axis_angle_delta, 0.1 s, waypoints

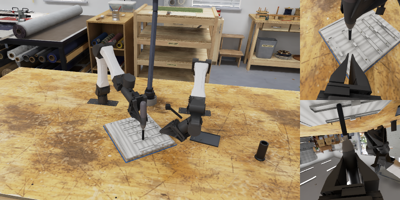R 416 41 137, 69 66 -29, -69 72 0, 31. L 412 133 86, 1 -72 -69, -99 11 -13, 9. Camera 1373 222 798, -86 -14 -49, -17 99 2

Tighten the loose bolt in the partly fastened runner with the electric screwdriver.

right position: 0.0 0.0 -0.2; rotation: 0.68 -0.73 0.03 0.6; gripper: 2.7
left position: -0.3 3.4 -0.6; rotation: 0.37 -0.65 -0.66 18.2
